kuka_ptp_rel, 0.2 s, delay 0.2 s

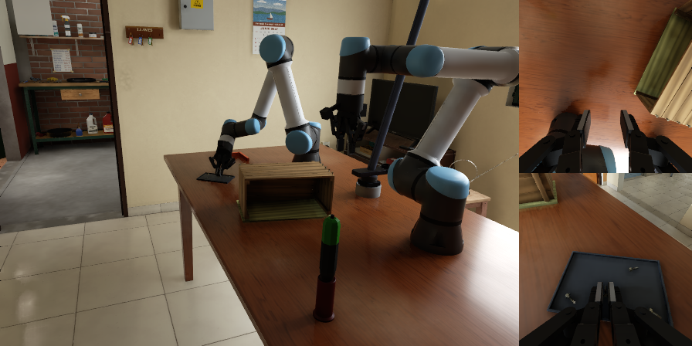R joints -43 19 141 144 38 70, 520 -407 27, 41 69 -60, 86 -51 0, 6. L joints 1 -31 119 88 90 9, 329 280 300, -1 0 -100, 14 -99 0, 39. Camera 963 1176 561, -36 -88 -31, -93 37 2

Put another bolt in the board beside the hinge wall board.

R: PTP_REL {A1 0.11, A2 -1.10, A3 -0.21, A4 -1.16, A5 -0.03, A6 0.18}
R: GRIP(7.0)
